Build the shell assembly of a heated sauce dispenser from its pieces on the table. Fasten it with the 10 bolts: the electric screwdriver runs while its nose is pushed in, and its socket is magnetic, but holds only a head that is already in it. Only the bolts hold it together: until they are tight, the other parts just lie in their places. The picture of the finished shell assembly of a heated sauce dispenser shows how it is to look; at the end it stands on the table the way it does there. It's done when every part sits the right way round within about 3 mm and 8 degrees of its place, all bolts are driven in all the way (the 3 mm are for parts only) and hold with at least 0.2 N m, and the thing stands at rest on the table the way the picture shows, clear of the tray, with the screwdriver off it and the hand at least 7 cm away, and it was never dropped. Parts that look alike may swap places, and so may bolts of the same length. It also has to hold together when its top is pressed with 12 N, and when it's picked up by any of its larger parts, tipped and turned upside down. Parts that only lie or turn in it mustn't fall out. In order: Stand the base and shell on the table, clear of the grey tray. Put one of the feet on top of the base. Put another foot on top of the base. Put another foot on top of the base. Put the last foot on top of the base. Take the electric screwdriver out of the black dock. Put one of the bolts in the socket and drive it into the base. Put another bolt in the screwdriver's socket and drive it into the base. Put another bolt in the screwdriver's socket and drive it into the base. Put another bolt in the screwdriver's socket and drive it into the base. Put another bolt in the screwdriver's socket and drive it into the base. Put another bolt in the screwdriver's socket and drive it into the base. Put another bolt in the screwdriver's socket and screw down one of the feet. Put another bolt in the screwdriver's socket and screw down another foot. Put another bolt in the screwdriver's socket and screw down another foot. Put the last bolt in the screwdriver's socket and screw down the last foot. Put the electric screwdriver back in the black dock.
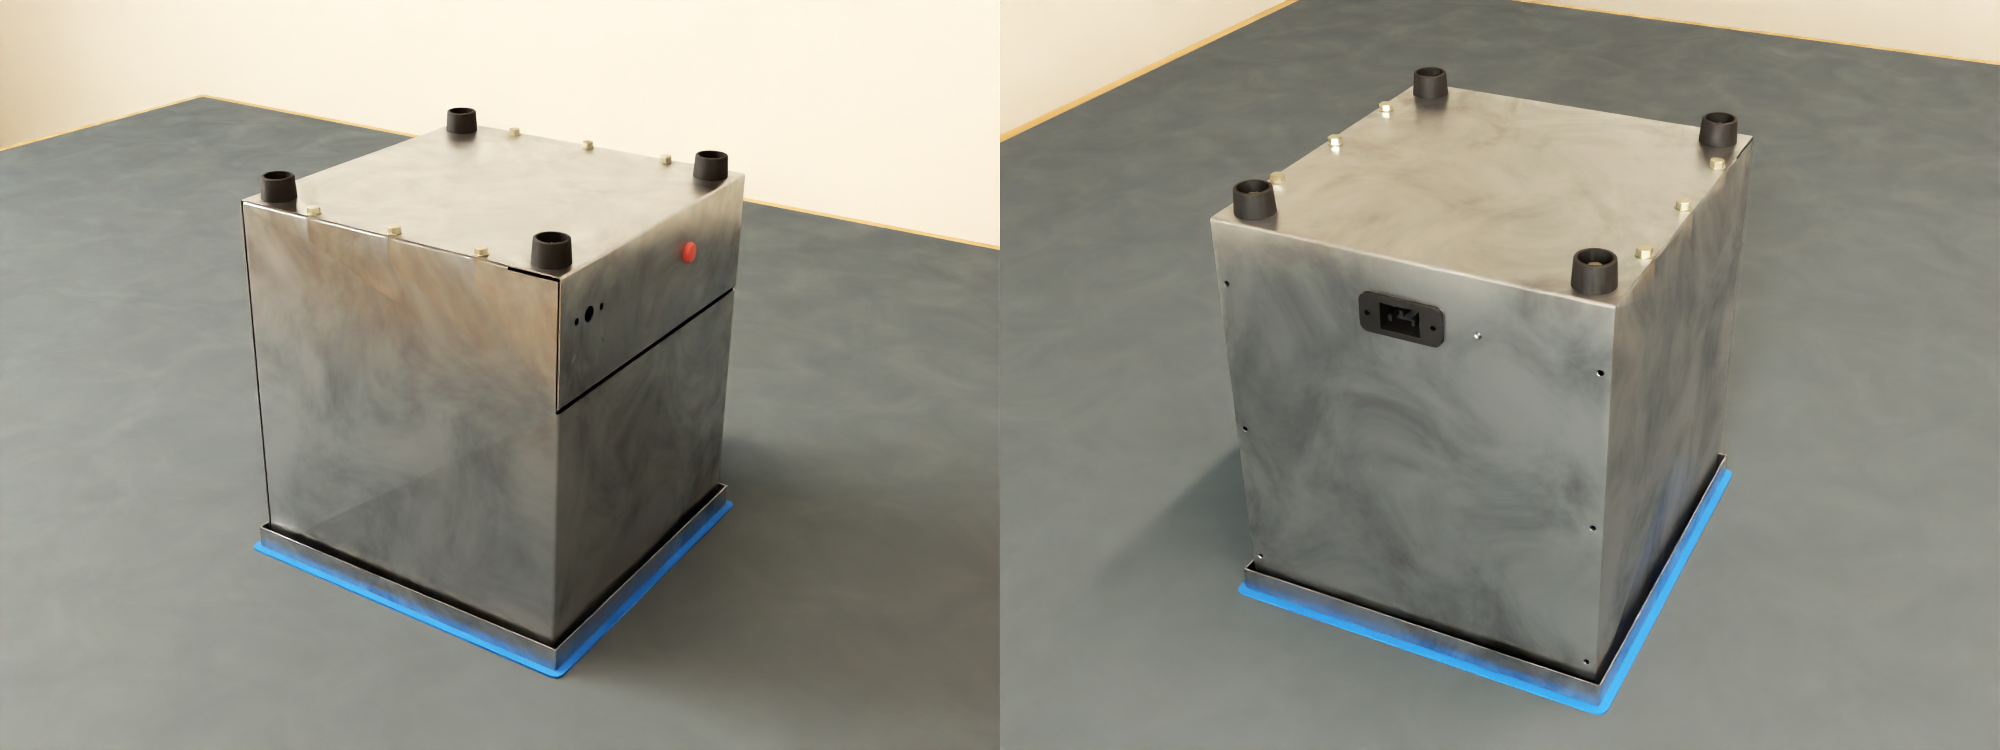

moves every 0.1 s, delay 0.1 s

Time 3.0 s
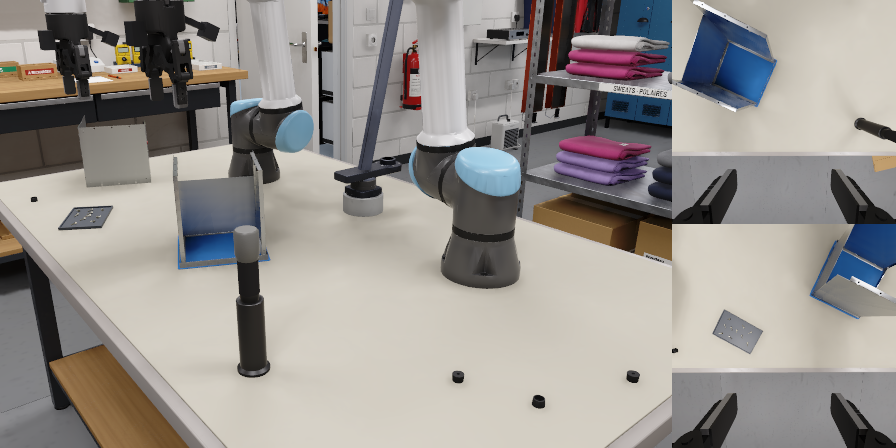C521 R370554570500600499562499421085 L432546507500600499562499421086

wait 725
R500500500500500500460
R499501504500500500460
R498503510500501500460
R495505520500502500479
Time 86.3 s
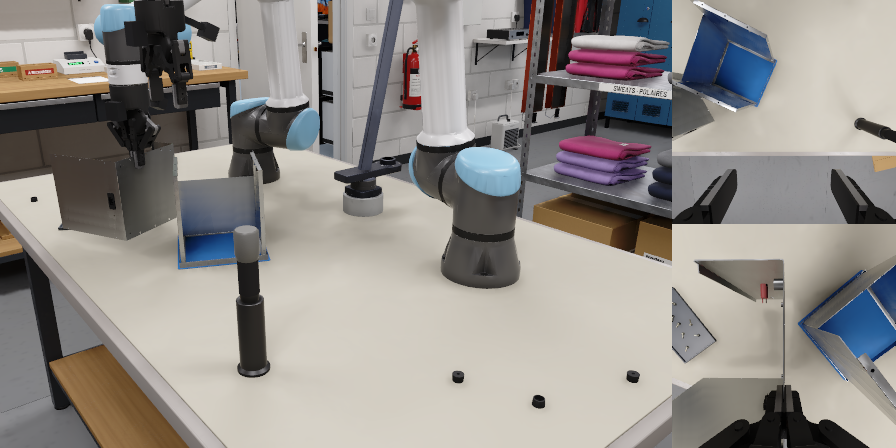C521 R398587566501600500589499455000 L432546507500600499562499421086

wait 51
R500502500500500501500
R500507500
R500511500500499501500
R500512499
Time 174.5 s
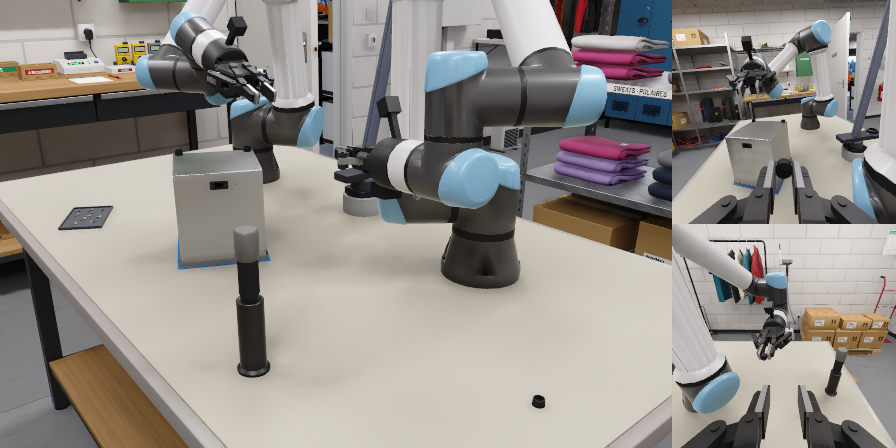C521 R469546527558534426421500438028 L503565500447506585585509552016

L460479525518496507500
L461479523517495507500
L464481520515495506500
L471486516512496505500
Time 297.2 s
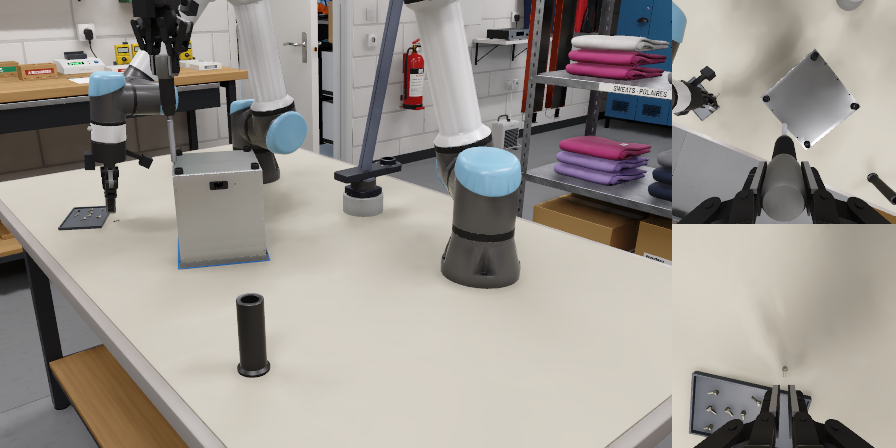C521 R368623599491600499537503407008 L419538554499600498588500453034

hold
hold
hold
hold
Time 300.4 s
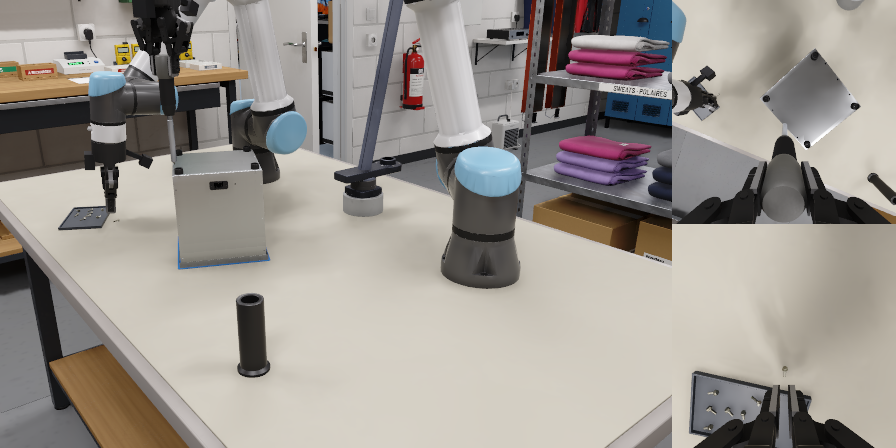C521 R368623599491600499537503407008 L419538554499600498588500453034

hold
hold
hold
hold
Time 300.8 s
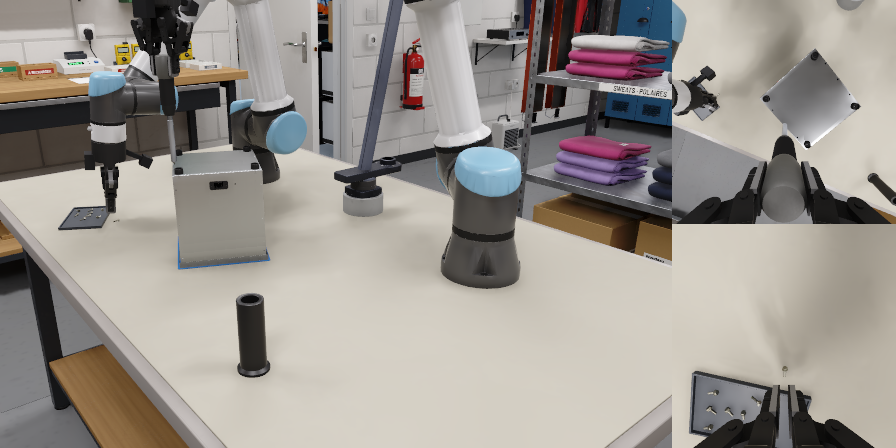C521 R368623599491600499537503407008 L419538554499600498588500453034

hold
hold
hold
hold
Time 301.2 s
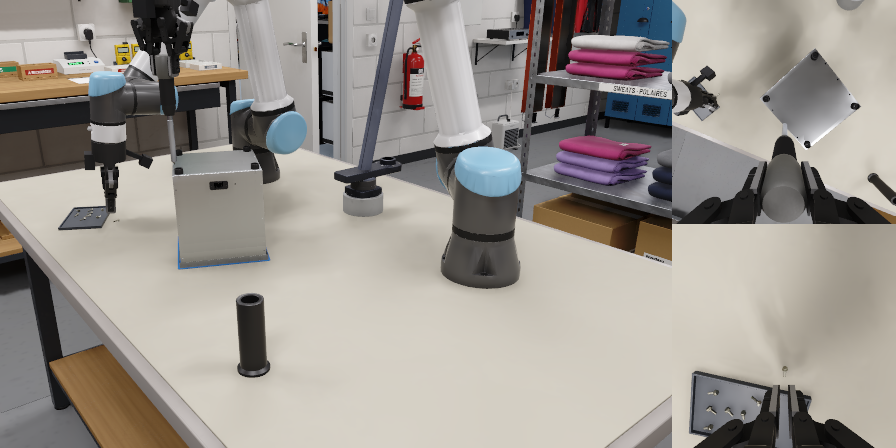C521 R368623599491600499537503407008 L419538554499600498588500453034

hold
hold
hold
hold
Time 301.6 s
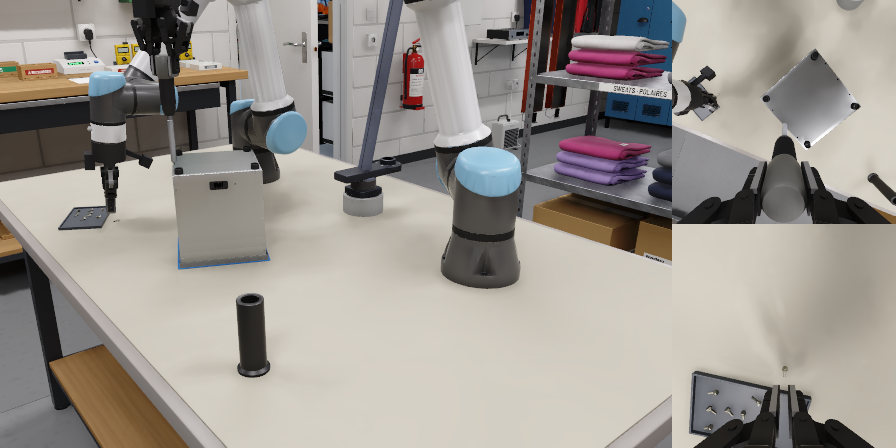C521 R368623599491600499537503407008 L419538554499600498588500453034

hold
hold
hold
hold
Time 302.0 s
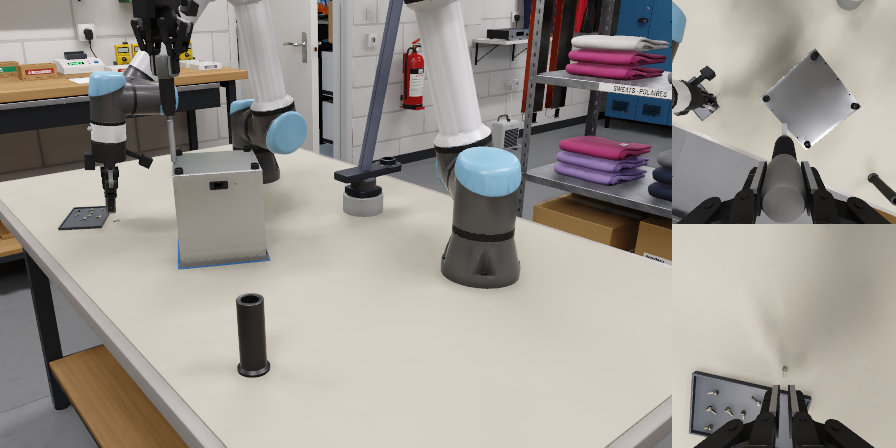C521 R368623599491600499537503407008 L419538554499600498588500453034

hold
hold
hold
hold
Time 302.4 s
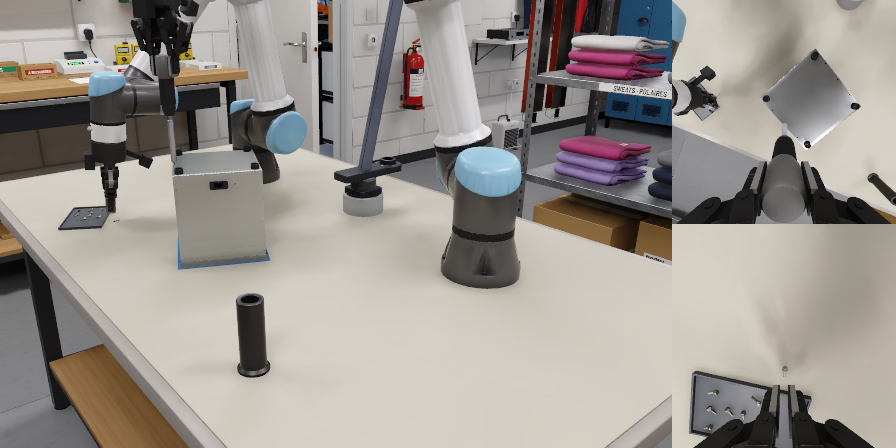C521 R368623599491600499537503407008 L419538554499600498588500453034

hold
hold
hold
hold
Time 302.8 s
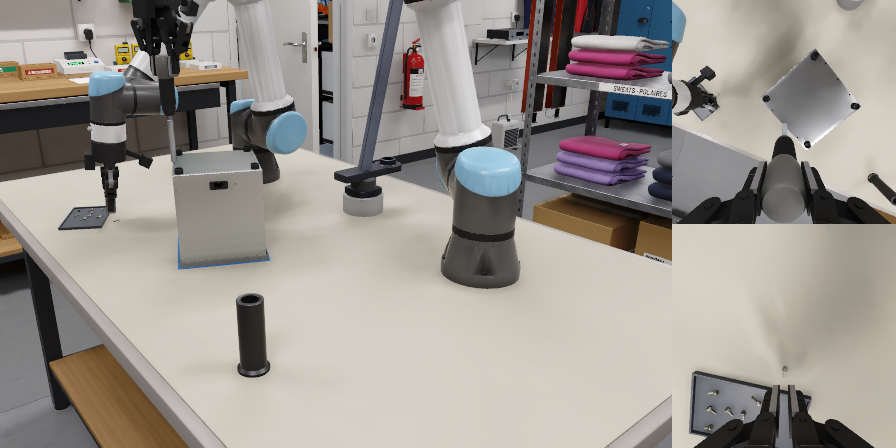C521 R368623599491600499537503407008 L419538554499600498588500453034

hold
hold
hold
hold
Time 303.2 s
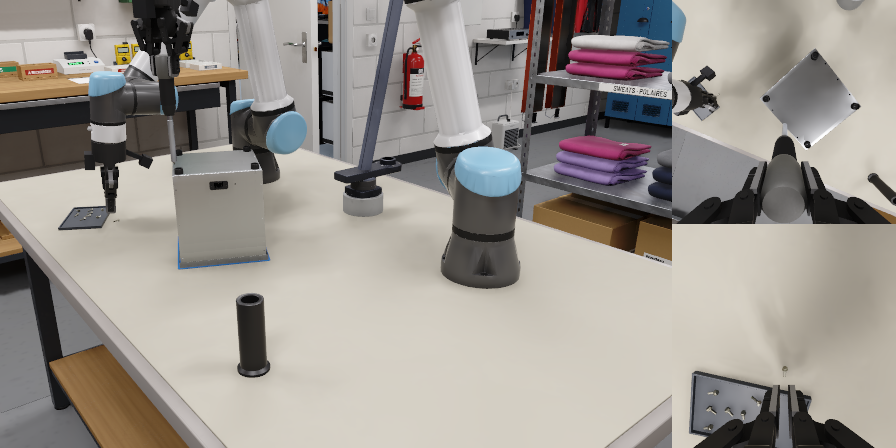C521 R368623599491600499537503407008 L419538554499600498588500453034

hold
hold
hold
hold
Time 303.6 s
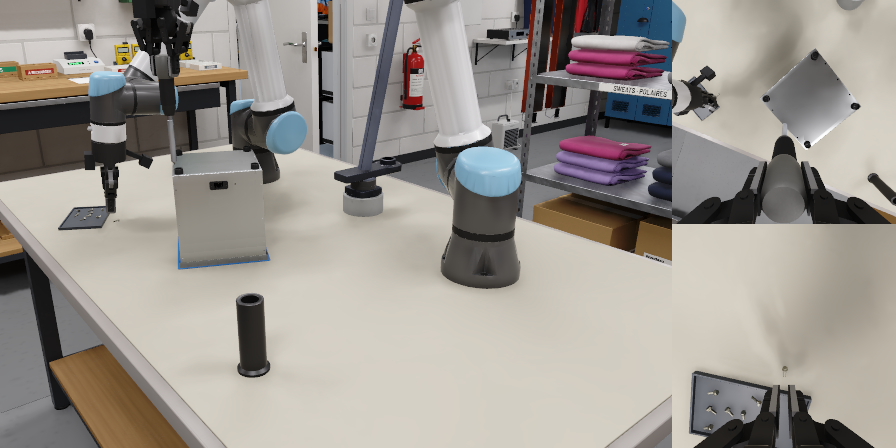C521 R368623599491600499537503407008 L419538554499600498588500453034

hold
hold
hold
hold
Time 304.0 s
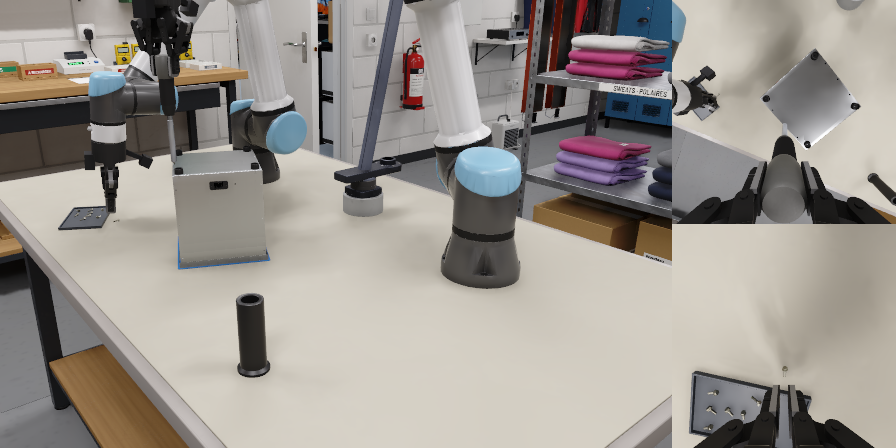C521 R368623599491600499537503407008 L419538554499600498588500453034

hold
hold
hold
hold
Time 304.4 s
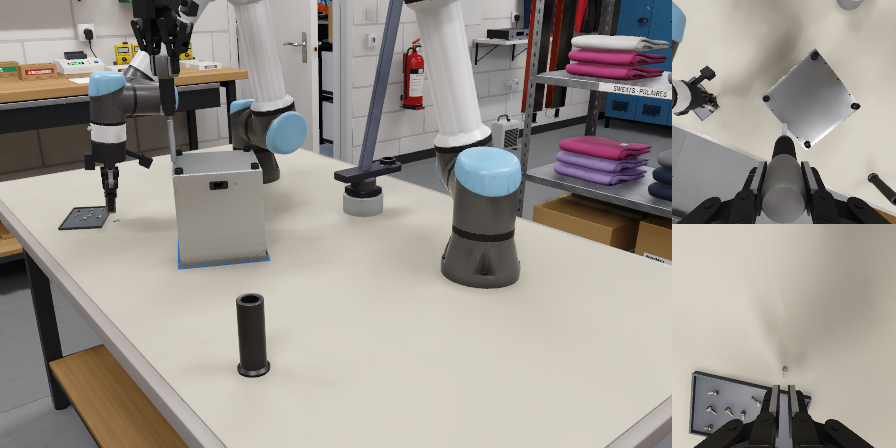C521 R368623599491600499537503407008 L419538554499600498588501453034

hold
hold
hold
hold
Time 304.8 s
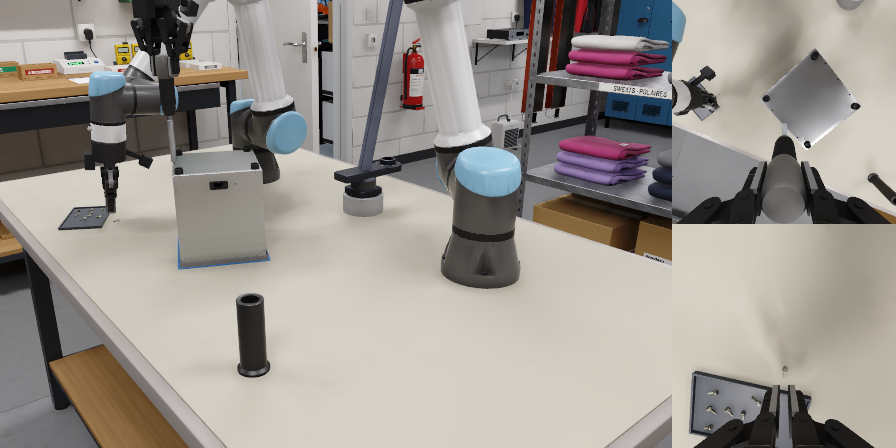C521 R368623599491600499537503407008 L419538554499600498588500453034

hold
hold
hold
hold
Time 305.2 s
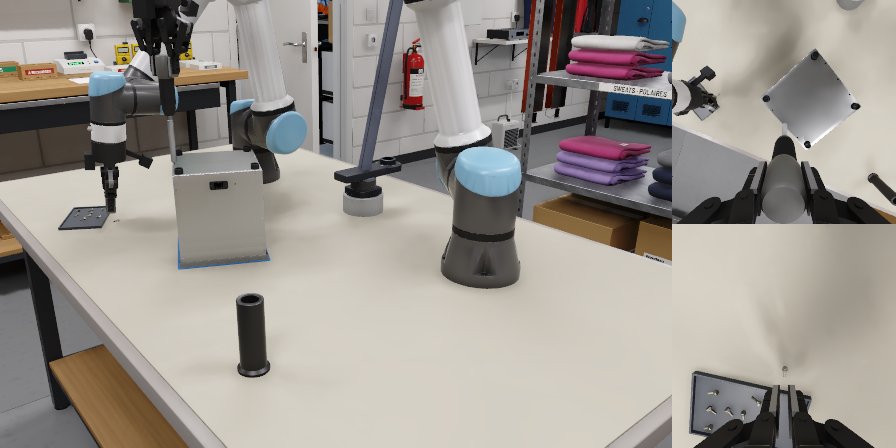C521 R368623599491600499537503407008 L419538554499600498588500453034

hold
hold
hold
hold
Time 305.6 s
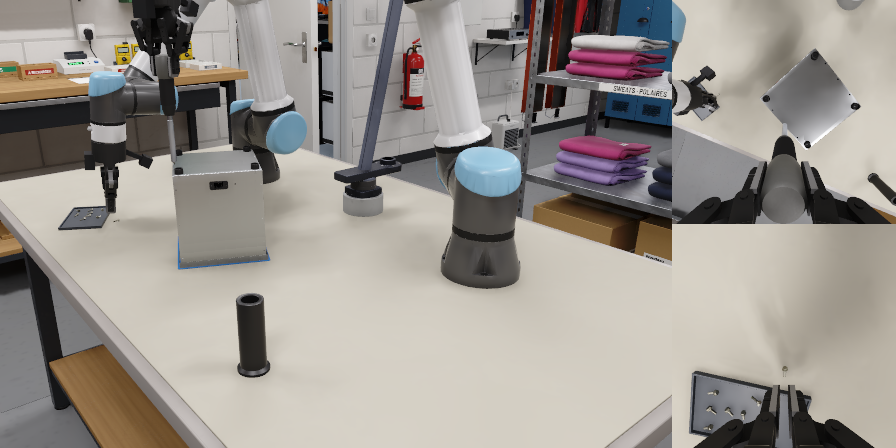C521 R368623599491600499537503407008 L419538554499600498588501453034

hold
hold
hold
hold
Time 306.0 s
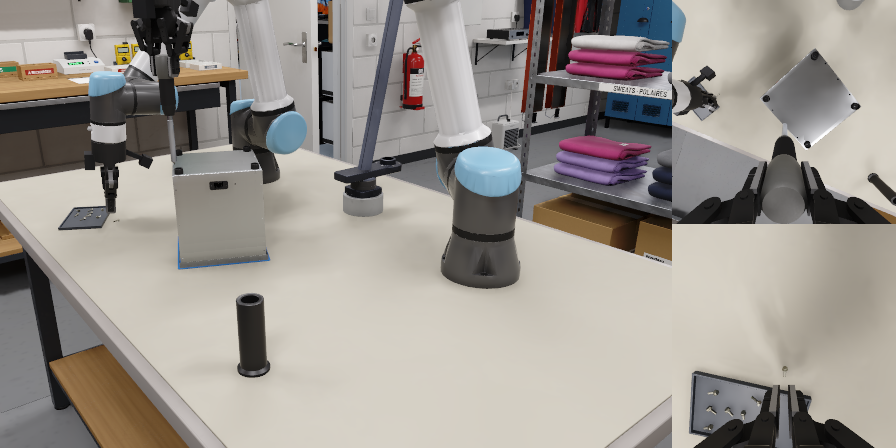C521 R368623599491600499537503407008 L419538554499600498588500453034

hold
hold
hold
hold
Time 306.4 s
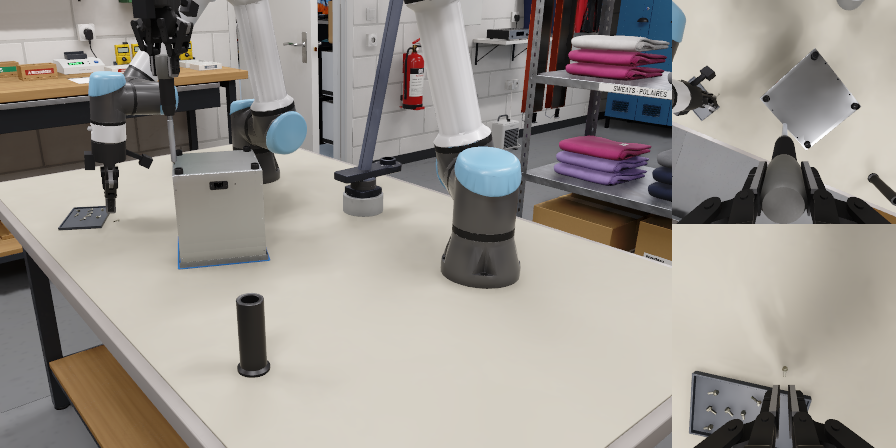C521 R368623599491600499537503407008 L419538554499600498588500453034

hold
hold
hold
hold
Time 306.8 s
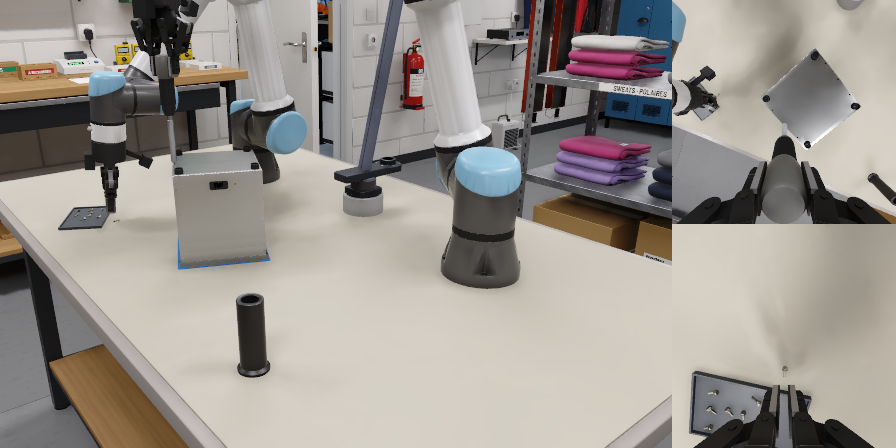C521 R368623599491600499537503407008 L419538554499600498588500453034

hold
hold
hold
hold
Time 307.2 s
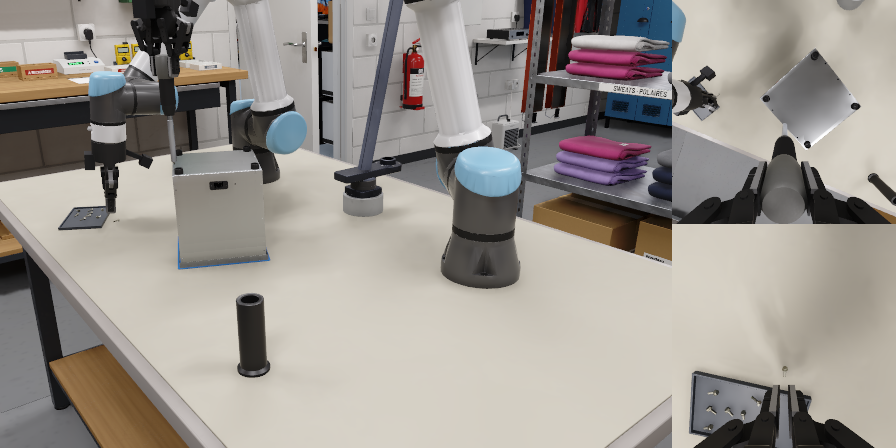C521 R368623599491600499537503407008 L419538554499600498588500453034

hold
hold
hold
hold
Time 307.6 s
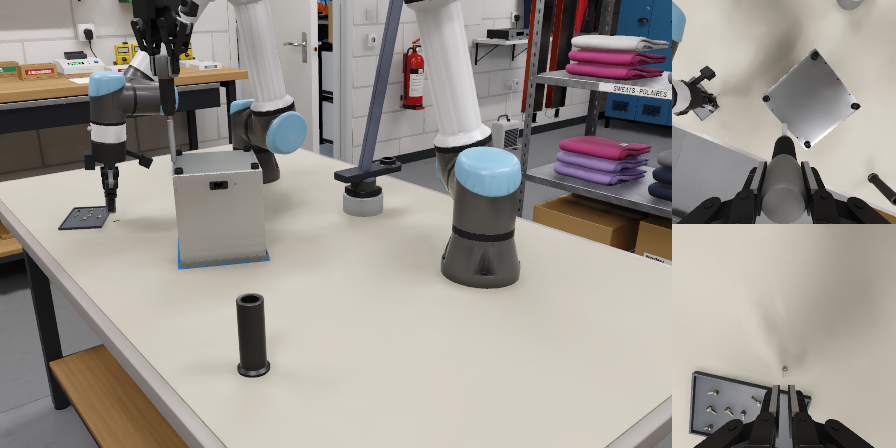C521 R368623599491600499537503407008 L419538554499600498588500453034

hold
hold
hold
hold
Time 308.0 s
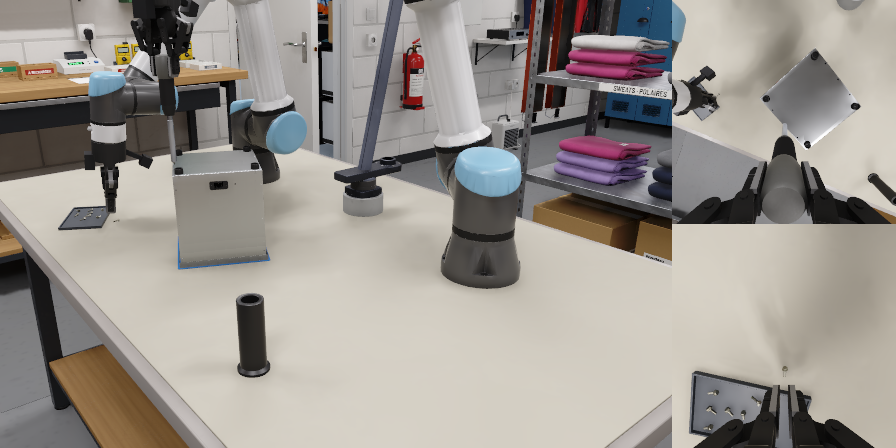C521 R368623599491600499537503407008 L419538554499600498588500453034

hold
hold
hold
hold
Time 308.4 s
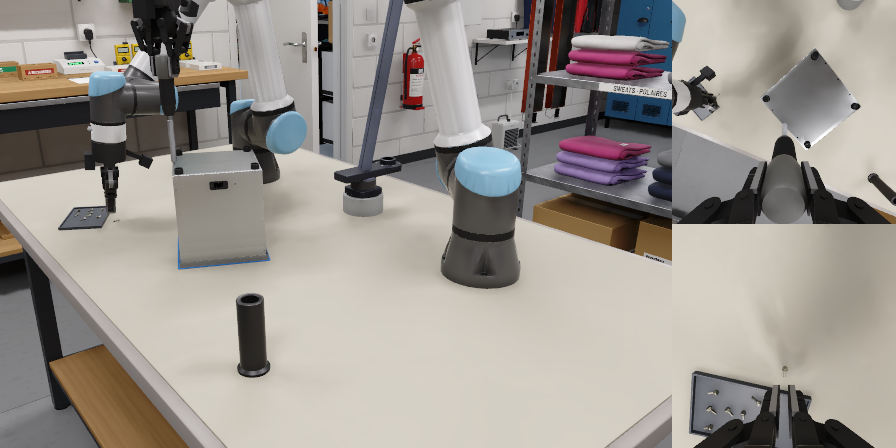C521 R368623599491600499537503407008 L419538554499600498588501453034

hold
hold
hold
hold
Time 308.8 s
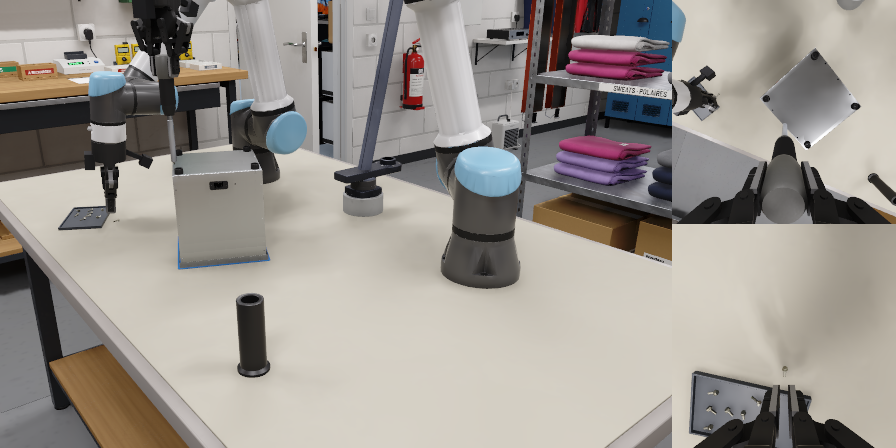C521 R368623599491600499537503407008 L419538554499600498588500453034

hold
hold
hold
hold
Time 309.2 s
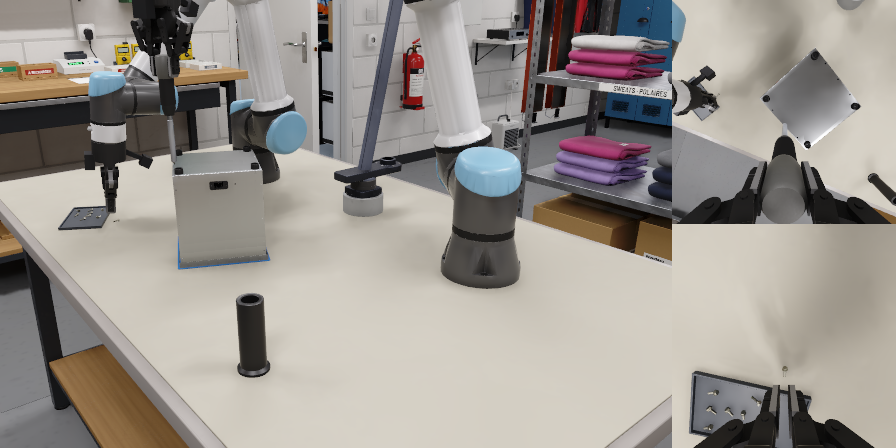C521 R368623599491600499537503407008 L419538554499600498588500453034

hold
hold
R500501500 L500509500
R500503500 L500504500
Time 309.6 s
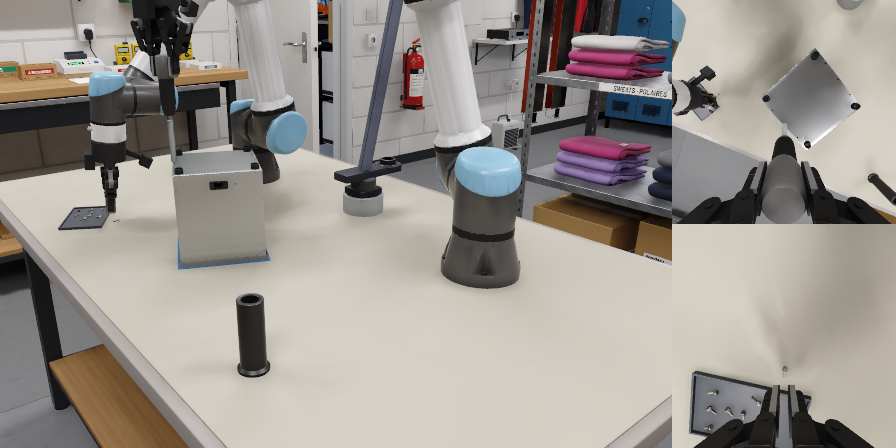C521 R368623599491600499537503407008 L419538554499600498588500453034

R500505500 L500500500
R499506499 L500499500
R499506499 L500500500
R500504500 L500500500
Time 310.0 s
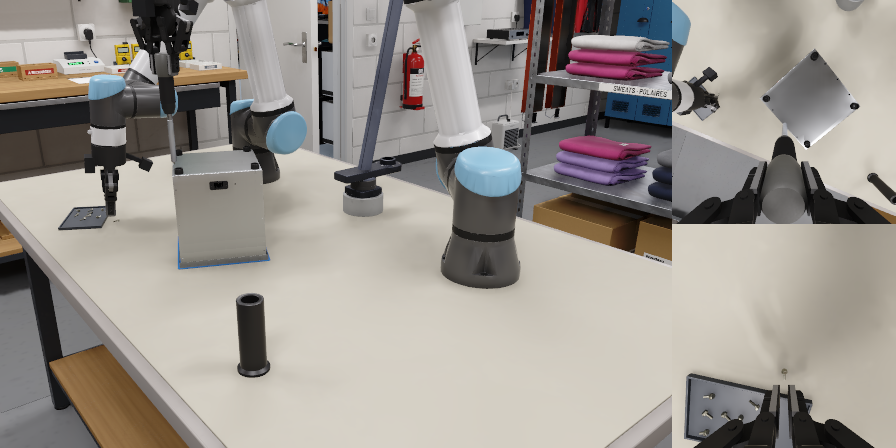C521 R368625598491600499537503407008 L419537554499600498588500453034

R500502501 L500499500
R500501500 L500498500
R500501500
R500501500 L500498500
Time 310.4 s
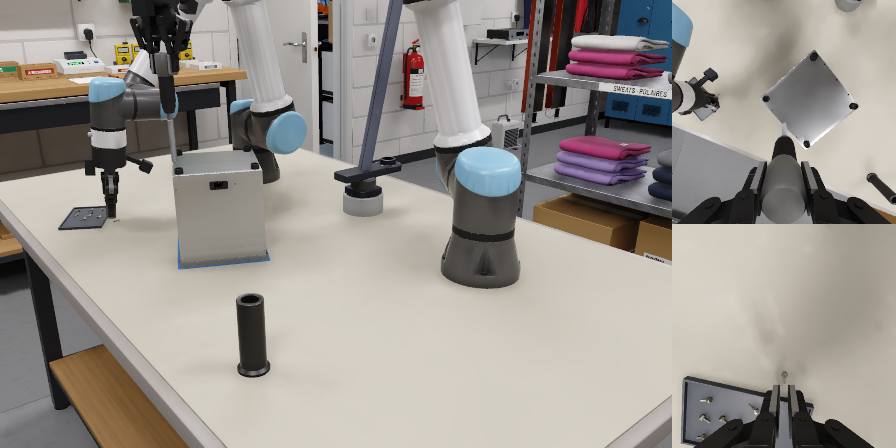C521 R368626598491600499537503407008 L419537554499600499588500453034

hold
hold
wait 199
R500502500500499500500
R500505499 L500499501
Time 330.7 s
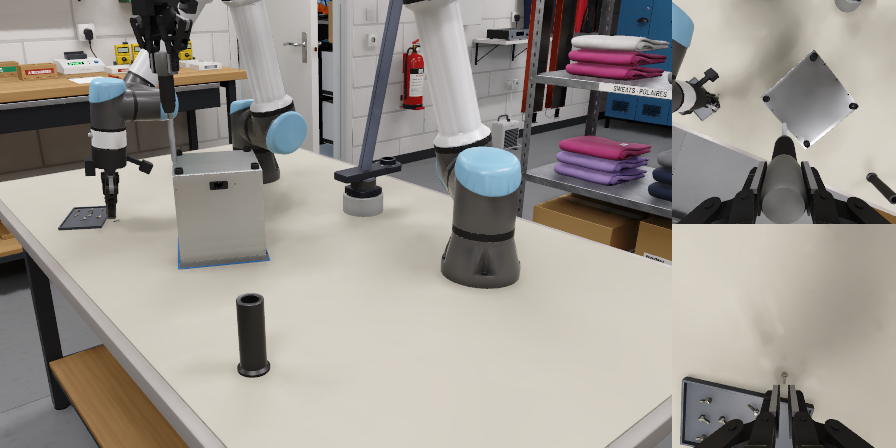C521 R368626599491600499537503407008 L419537554499600499588500453034

R500505499
R500503500
R500502500 L501500500
R500503500
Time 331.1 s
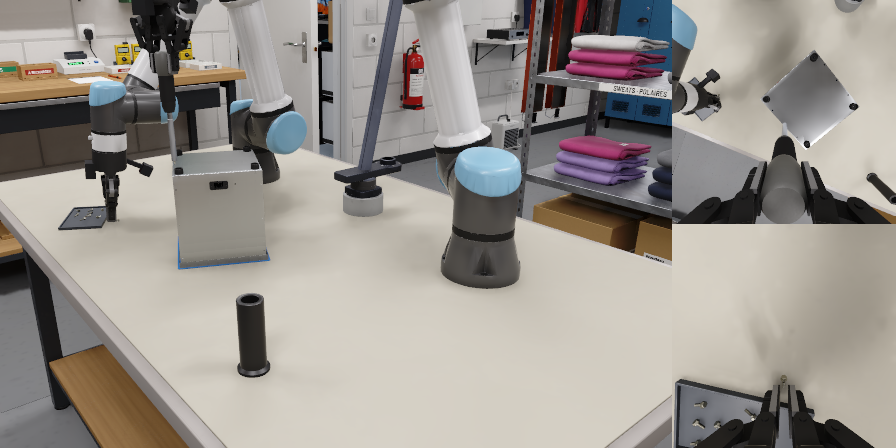C521 R368628598491600499537503407008 L419537554499600499588500453034

L500500500
R500502500
R500502500 L500500500
R500502500 L500500500
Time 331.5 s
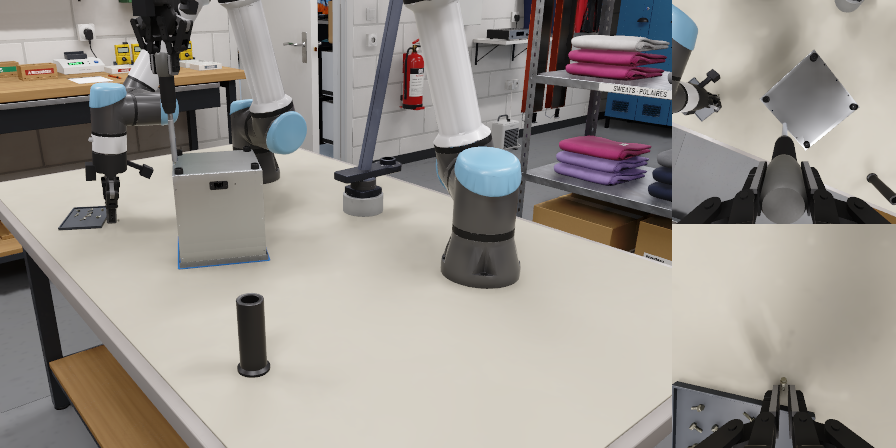C521 R368629598491600499537503407008 L419537554499600499588500453034

L500500500
R500502500500500500503
R500502500500500500503 L500500500
R500502500500500500497
hold
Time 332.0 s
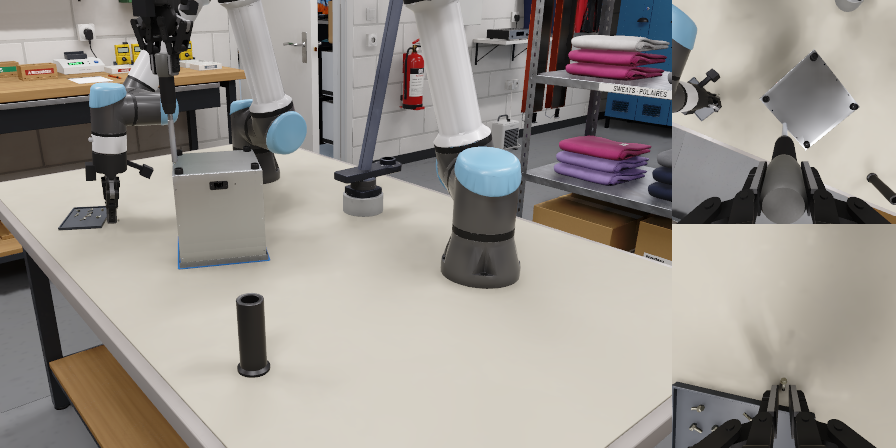C521 R368629598491600499537503407010 L419537554499600498588500453034

R500502500500500500495
hold
hold
hold
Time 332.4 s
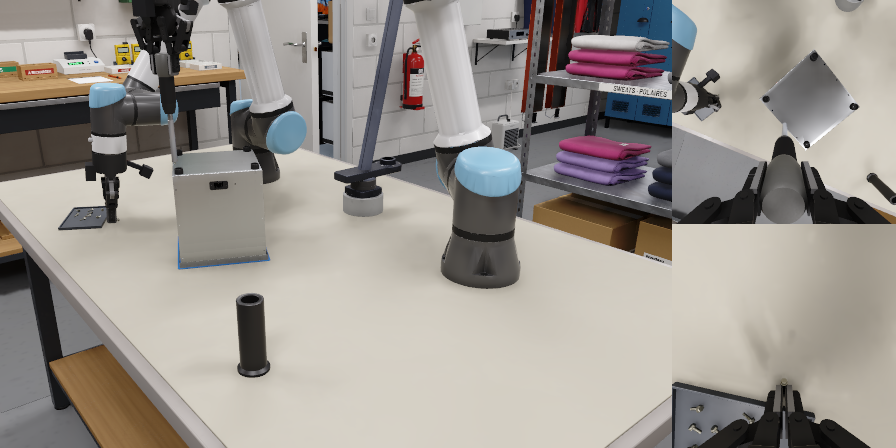C521 R368629598491600499537502407002 L419537554499600498588500453034

L500501500
hold
hold
hold
L500502500
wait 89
R500497500 L500503500
R501491500 L500504500
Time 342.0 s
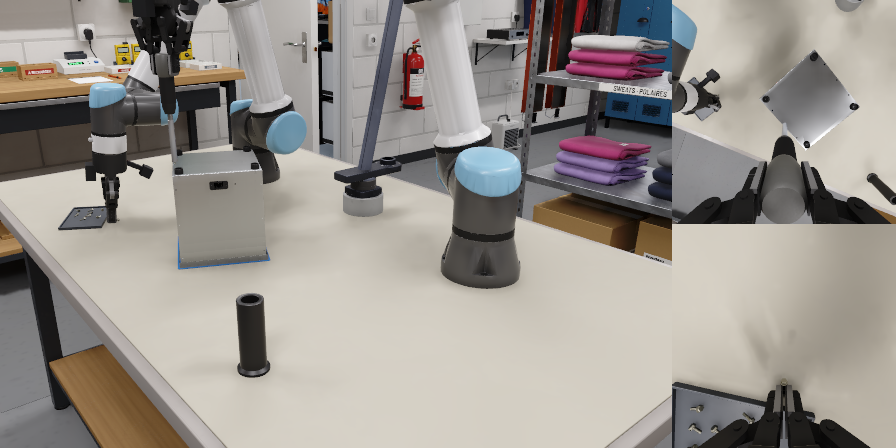C521 R368629598491600499537502407002 L419538554499600498588500453034

R503481501500503497500 L500505500
R507472502500506493500 L500506500
R513472503499512486500
R519476504499517480500 L500505500
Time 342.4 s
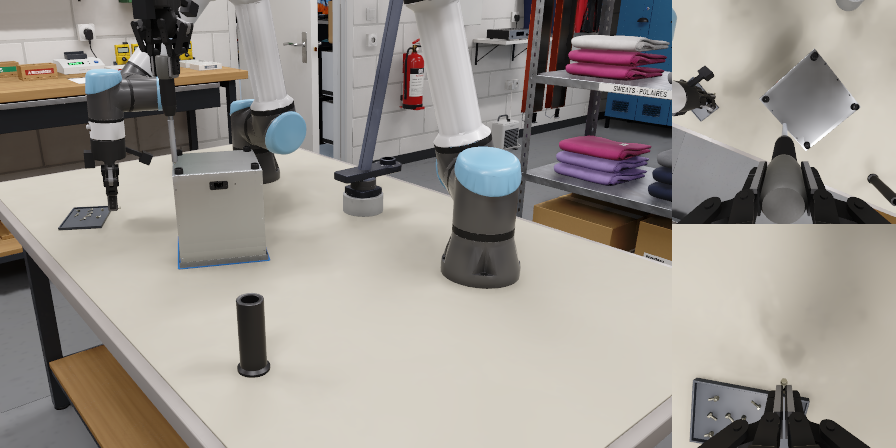C521 R370620599498600499531500405002 L419538554499600499588500453034

R522480505499520476500
R522480504498521475500
R522480504498521474500
R523480505498521474500
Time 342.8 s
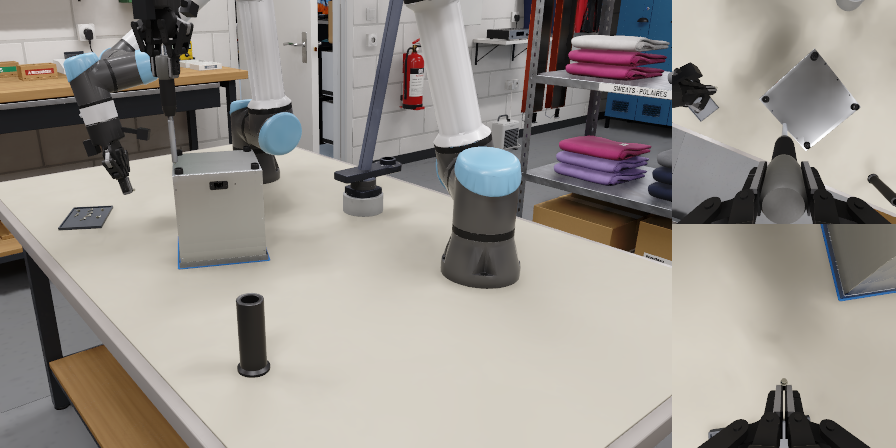C521 R380611601529595492501491400002 L419539554499600499588500453034

R523479504498521474500
R522479504498521474500
R522480504498521474500
R522480503498521475500
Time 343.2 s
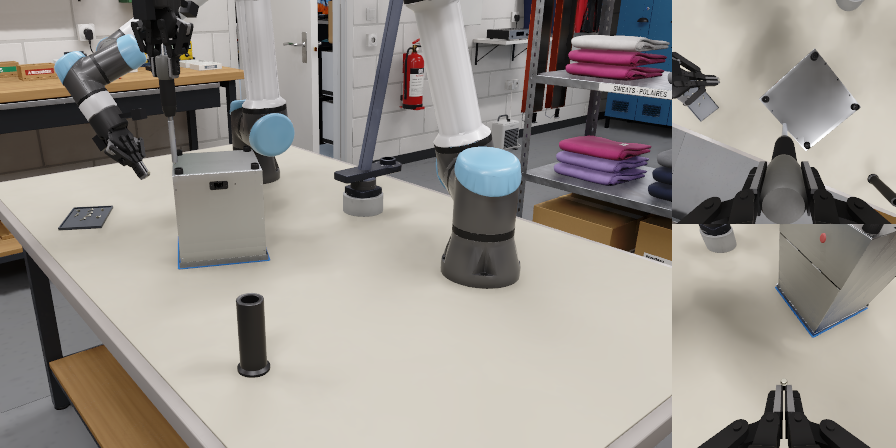C521 R389602602557578475467495406002 L419539554499600499588500453034

R521479503498521475500 L500505500
R521478504498521474500
R520479504498521475500
R520479504497521475500
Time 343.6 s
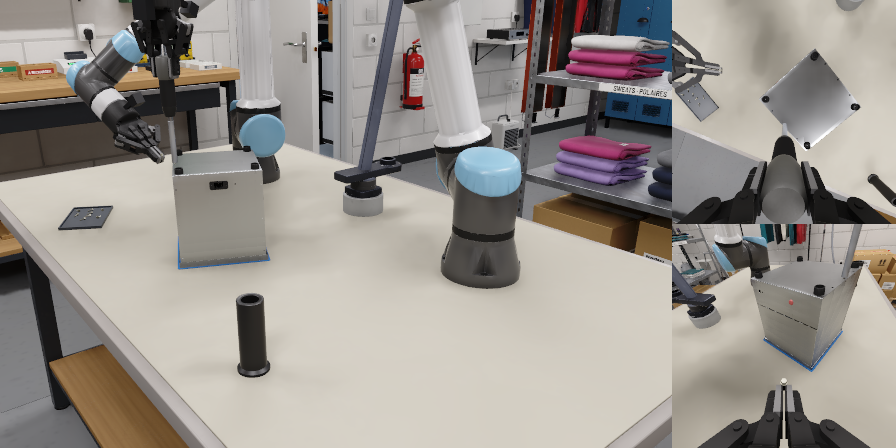C521 R399593604570554453439510421002 L419539554499600499588500453034

R519481504497519477500
R516484503498516480500
R512488502499512485500
R507492502499508490500
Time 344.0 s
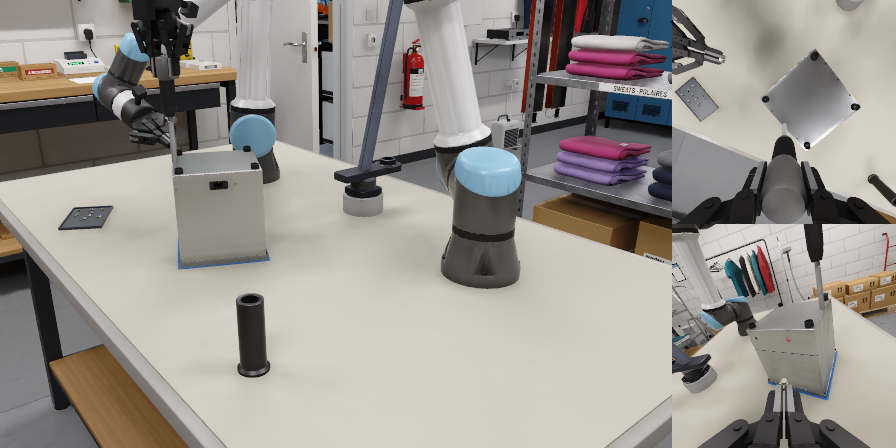C521 R406585605567531433426528439002 L419539554499600499588500453034

R503497501499503494500
R501499500
R500500500500500500500 L500505500
hold
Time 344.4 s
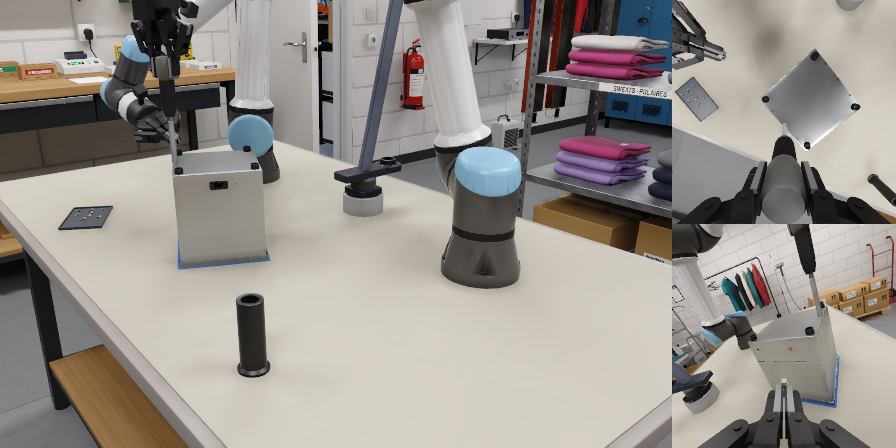C521 R407583606566526430426533442002 L419539554499600499588500453034

hold
hold
hold
hold
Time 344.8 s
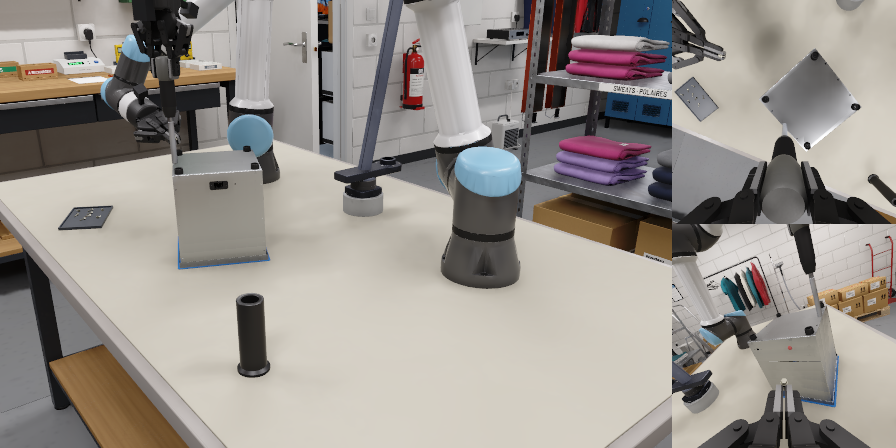C521 R407583606566526429425533442002 L419539554499600499588500453034

hold
hold
L500505500
hold
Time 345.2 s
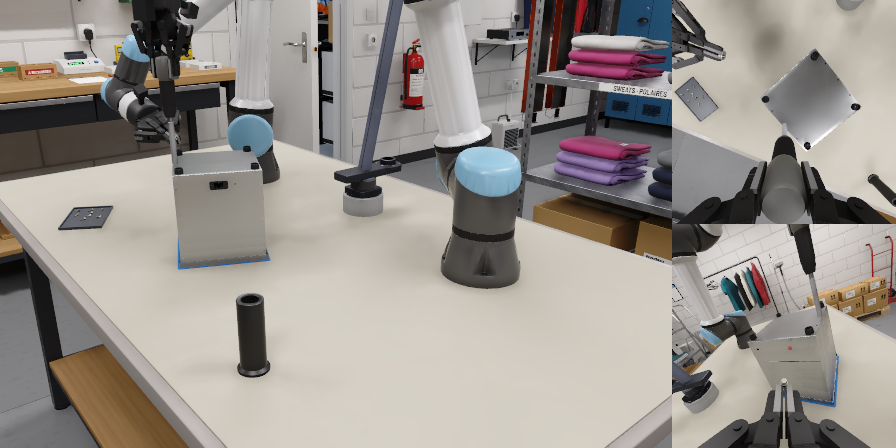C521 R407583606566526430425533442002 L419539554499600499588500453034

hold
hold
hold
hold
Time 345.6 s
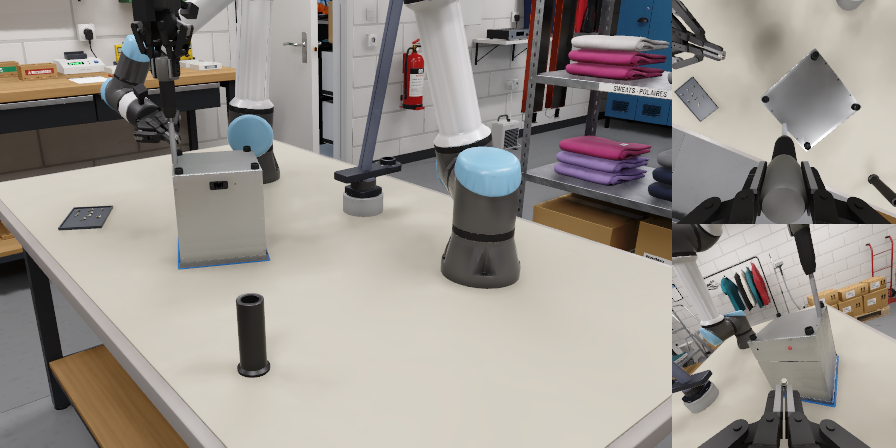C521 R407583606566526430425533442002 L419539554499600499588500453034

hold
hold
hold
L500505500
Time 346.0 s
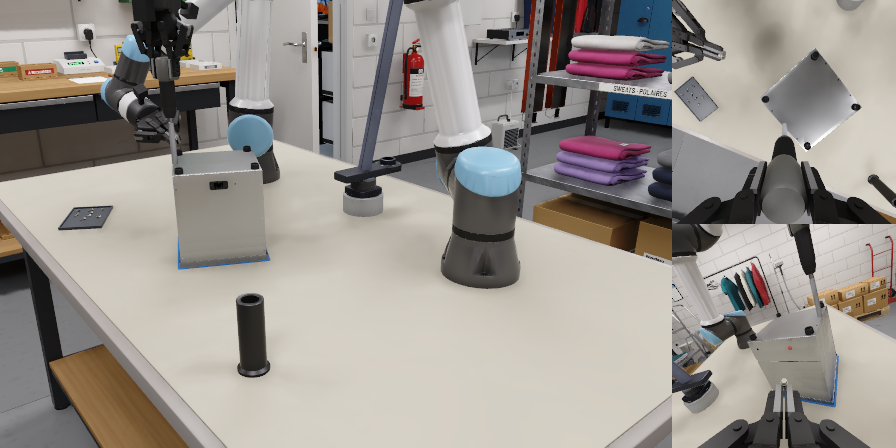C521 R407583606566526430425533442002 L419539554499600499589500454034

hold
hold
hold
hold
hold
hold
hold
L500505500
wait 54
L500502500
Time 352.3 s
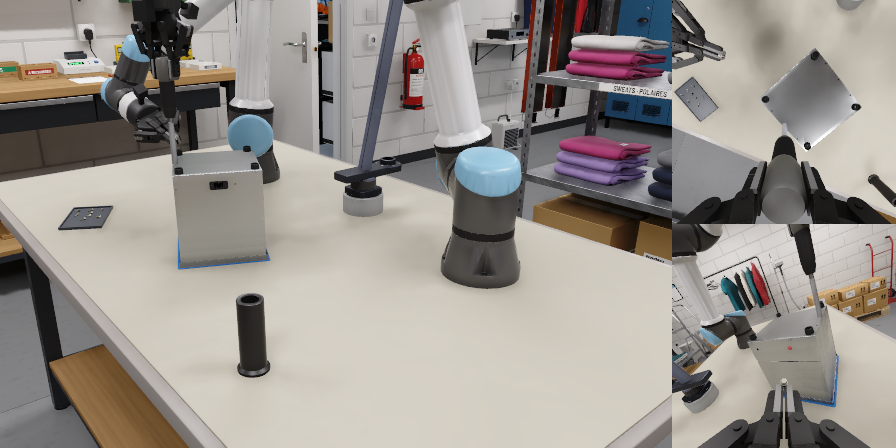C521 R407583606566526430425533442002 L419540554499600499588500453034

L500499500
L500495500
L500491499
L500483499
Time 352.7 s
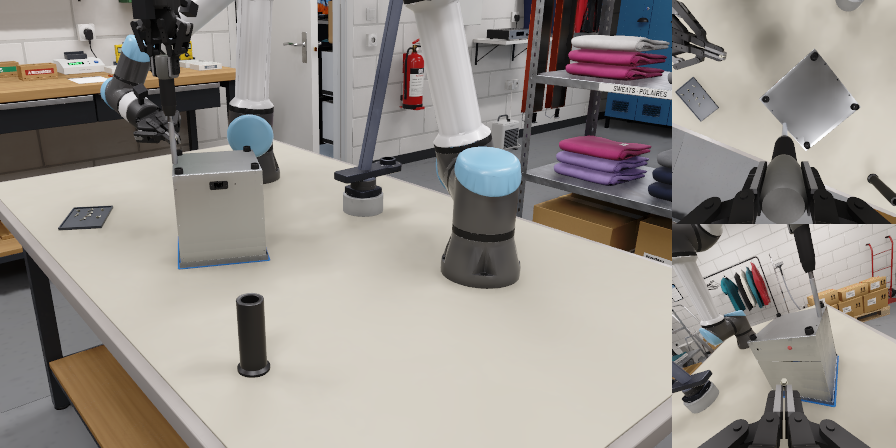C521 R407584606566526430425533442002 L419538554499600499588500453034

L500477498
L499481499
L499487499
L500494499
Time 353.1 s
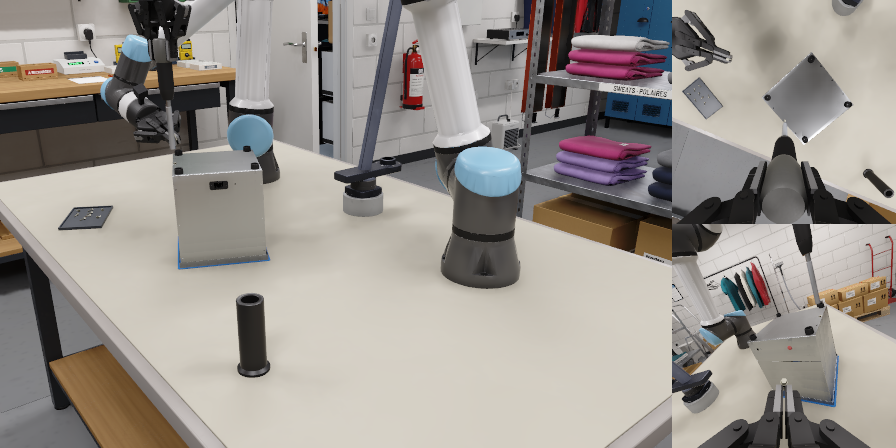C521 R407584606566526430425533442002 L419530553499600499588500453034

hold
hold
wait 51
L499499501500499500500
L498498505500497500500
